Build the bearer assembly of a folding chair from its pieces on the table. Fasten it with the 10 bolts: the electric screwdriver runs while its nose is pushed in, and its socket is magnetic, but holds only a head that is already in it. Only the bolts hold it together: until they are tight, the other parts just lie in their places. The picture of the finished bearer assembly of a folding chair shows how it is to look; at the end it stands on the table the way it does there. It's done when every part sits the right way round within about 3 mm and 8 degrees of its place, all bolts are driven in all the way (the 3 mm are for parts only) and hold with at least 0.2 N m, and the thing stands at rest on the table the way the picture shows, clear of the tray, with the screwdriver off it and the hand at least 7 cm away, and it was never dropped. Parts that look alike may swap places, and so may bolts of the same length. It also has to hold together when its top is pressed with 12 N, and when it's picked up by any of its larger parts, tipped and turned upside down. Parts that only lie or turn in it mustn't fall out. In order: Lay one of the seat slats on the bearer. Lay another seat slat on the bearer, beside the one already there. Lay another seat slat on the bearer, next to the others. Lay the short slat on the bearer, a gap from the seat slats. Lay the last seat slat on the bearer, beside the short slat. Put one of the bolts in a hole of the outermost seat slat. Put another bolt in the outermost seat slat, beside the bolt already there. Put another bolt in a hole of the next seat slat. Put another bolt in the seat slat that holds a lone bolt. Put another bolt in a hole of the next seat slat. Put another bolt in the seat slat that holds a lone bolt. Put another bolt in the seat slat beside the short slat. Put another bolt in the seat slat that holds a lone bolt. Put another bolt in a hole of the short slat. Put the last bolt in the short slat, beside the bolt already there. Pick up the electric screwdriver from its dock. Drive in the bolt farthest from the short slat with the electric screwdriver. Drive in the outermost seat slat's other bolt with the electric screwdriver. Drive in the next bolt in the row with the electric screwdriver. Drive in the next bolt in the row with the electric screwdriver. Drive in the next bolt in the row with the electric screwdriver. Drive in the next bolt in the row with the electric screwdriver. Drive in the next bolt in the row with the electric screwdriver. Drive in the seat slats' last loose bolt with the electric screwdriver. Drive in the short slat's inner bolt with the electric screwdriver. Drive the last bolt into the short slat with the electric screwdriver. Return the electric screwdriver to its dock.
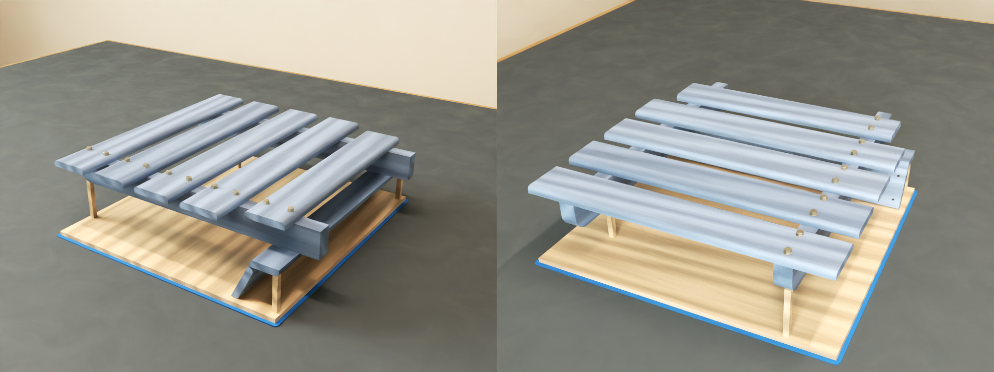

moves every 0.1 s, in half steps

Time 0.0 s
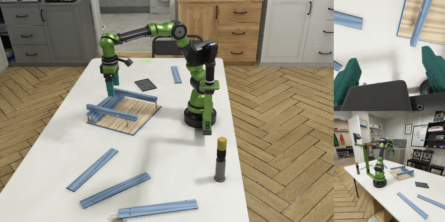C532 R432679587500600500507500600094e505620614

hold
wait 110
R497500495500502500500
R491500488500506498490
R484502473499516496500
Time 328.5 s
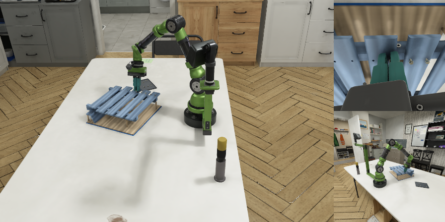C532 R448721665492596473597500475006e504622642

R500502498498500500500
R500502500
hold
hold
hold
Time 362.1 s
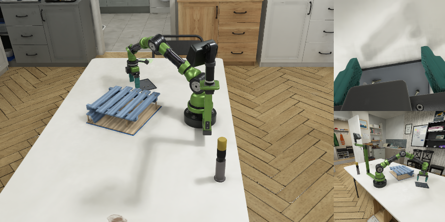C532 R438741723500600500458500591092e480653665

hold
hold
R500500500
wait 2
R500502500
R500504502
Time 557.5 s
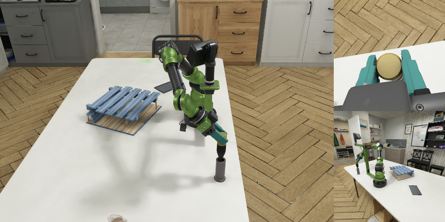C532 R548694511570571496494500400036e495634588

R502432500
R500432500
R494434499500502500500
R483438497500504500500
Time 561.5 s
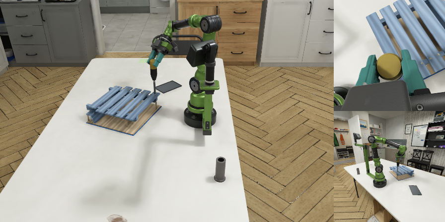C532 R472676648451570449428500570036e542615615

hold
hold
hold
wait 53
R500504502
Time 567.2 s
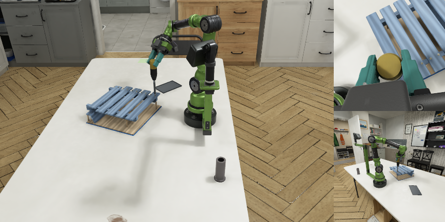C532 R472676648451570449428500569036e542615615

R501508504
R501508504
hold
hold
hold
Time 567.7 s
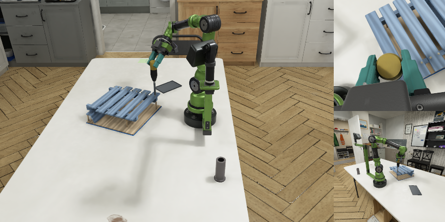C532 R472677648451570449428500569036e541615616

R500502500
R500504500
R502506500
R502506500
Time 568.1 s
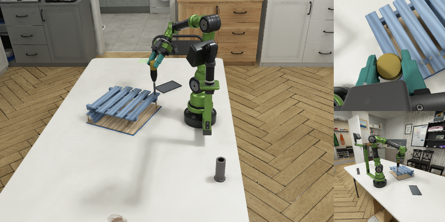C532 R472678648450570449428500570036e541615616

hold
R500506500
R500508500
R502508500
R502508500
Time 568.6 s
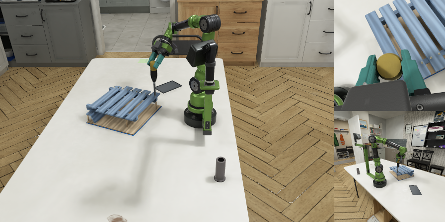C532 R472678648451570448428500569036e541615616

R500508500
hold
R500506502
hold
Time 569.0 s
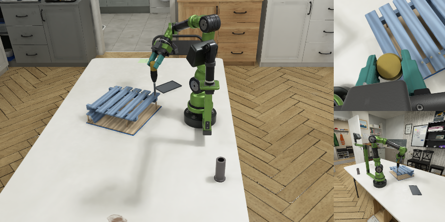C532 R472679649451570448428501570036e541614616

hold
R502506500
hold
hold
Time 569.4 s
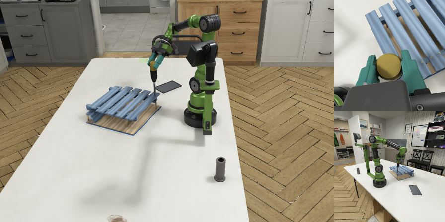C532 R472679649450570448428500570036e541614616

R500506500
hold
hold
hold
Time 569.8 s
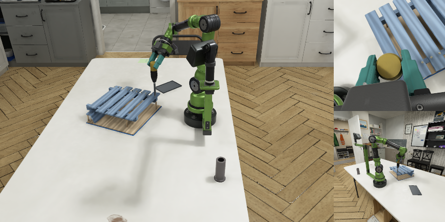C532 R472679649450570448428501570036e541614616

hold
R500508500
R500512500
hold
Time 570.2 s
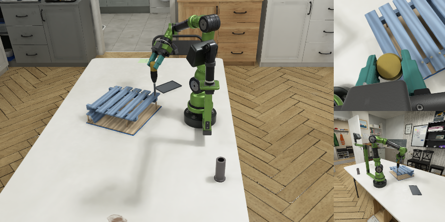C532 R472680649451570448428501570036e541614617

hold
hold
hold
hold
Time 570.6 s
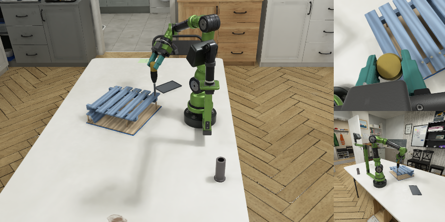C532 R472680649451570448428501570036e541614617

hold
hold
hold
hold
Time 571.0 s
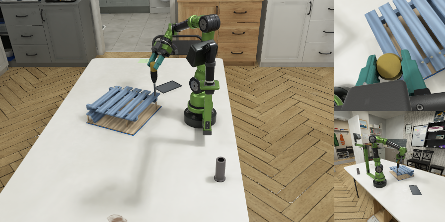C532 R472680649451570448428501570036e541614617

hold
hold
R502508500
hold
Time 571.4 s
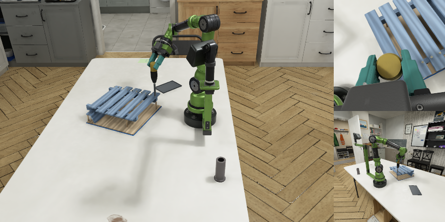C532 R472680649450570448428501569036e541614617

hold
R500506500
hold
R500508500
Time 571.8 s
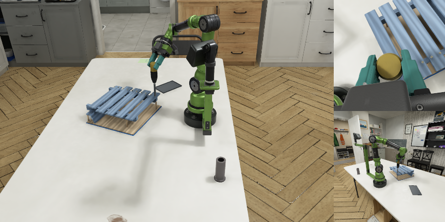C532 R472680649450570448428501570036e541614617

hold
hold
hold
hold
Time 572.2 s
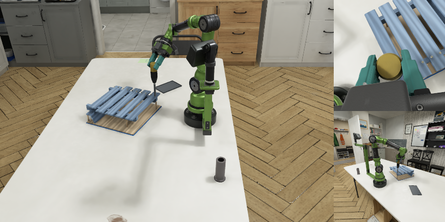C532 R472680649450570448428501570036e541614617

hold
hold
R500508500
hold
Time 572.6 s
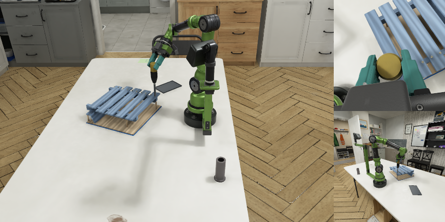C532 R472680649450570448428501570036e541614617

hold
hold
R500508500
hold
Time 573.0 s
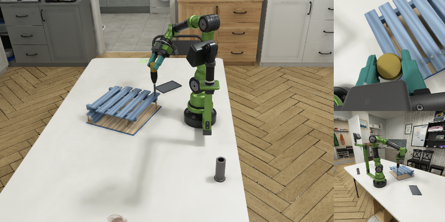C532 R472680649451570448428501570036e540614617

hold
hold
hold
hold
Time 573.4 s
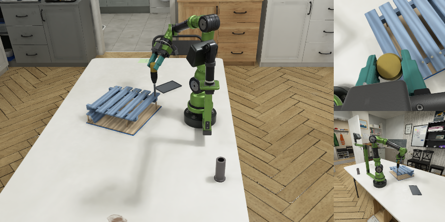C532 R472681649451570448428501569036e540614617

R500508500
hold
R502508500
hold
